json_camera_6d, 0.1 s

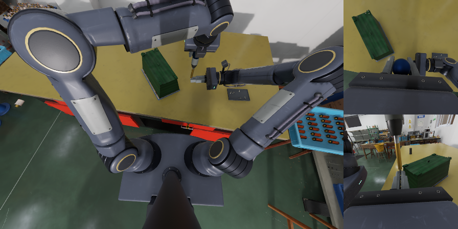R 113 -188 622, -99 1 16, 5 -92 39, 2. L 103 -256 486, 3 -10 99, 100 5 -2, 35. Base. Camera 1470, 0 -39 -92
{"right": {"position": [0.113, -0.188, 0.622], "rotation": [-0.151, -0.395, -0.906, 0.051, -0.919, 0.392], "gripper": 0.002}, "left": {"position": [0.103, -0.256, 0.486], "rotation": [0.046, -0.993, -0.105, 0.999, 0.049, -0.023], "gripper": 0.035}, "base": [0.000, 0.000, 0.000]}

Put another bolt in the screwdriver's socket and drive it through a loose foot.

{"right": {"position": [0.113, -0.188, 0.622], "rotation": [-0.151, -0.395, -0.906, 0.051, -0.919, 0.392], "gripper": 0.000}, "left": {"position": [0.103, -0.256, 0.487], "rotation": [0.045, -0.994, -0.104, 0.999, 0.047, -0.023], "gripper": 0.000}, "base": [0.000, 0.000, 0.000]}
